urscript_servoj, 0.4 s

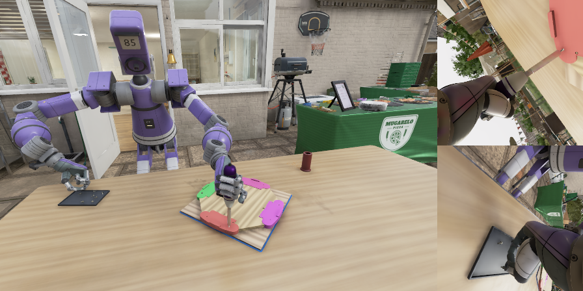R joints 82 76 -73 110 112 -49 -140, 452 -234 29, 64 31 -70, -68 66 -33, 0, tips 17 39 106, 20 50 107, 6 44 66, -10 42 59. L joints 84 33 -47 62 -20 -24 -16, 803 341 164, 73 68 -8, -68 73 4, 0, tips 35 -63 102, 20 -36 70, 6 -35 70, -9 -32 63. Torso joints 357. Base. Camera 1214 188 464, -92 17 -36, 19 98 -3
servoj([1.4312, 1.3234, -1.2696, 1.9198, 1.9530, -0.8571, -2.4513]) # right
rq_move(255) # right
set_thumb([0.017, 0.039, 0.106]) # right
set_index([0.020, 0.050, 0.107]) # right
set_middle([0.006, 0.044, 0.066]) # right
set_ring([-0.010, 0.042, 0.059]) # right
servoj([1.4678, 0.5717, -0.8153, 1.0824, -0.3418, -0.4111, -0.2745]) # left
rq_move(255) # left
set_thumb([0.035, -0.063, 0.102]) # left
set_index([0.020, -0.036, 0.070]) # left
set_middle([0.006, -0.035, 0.070]) # left
set_ring([-0.009, -0.032, 0.063]) # left
set_torso([0.357])
set_base([0.000, 0.000, 0.0000])

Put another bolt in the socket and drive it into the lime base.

servoj([1.4311, 1.3240, -1.2698, 1.9205, 1.9523, -0.8567, -2.4502]) # right
set_thumb([0.018, 0.042, 0.105]) # right
set_index([0.020, 0.048, 0.106]) # right
set_ring([-0.010, 0.041, 0.059]) # right
servoj([1.4674, 0.5664, -0.8149, 1.0759, -0.3411, -0.4090, -0.2733]) # left
set_thumb([0.034, -0.065, 0.101]) # left
set_index([0.021, -0.044, 0.057]) # left
set_middle([0.006, -0.045, 0.058]) # left
set_ring([-0.010, -0.044, 0.054]) # left
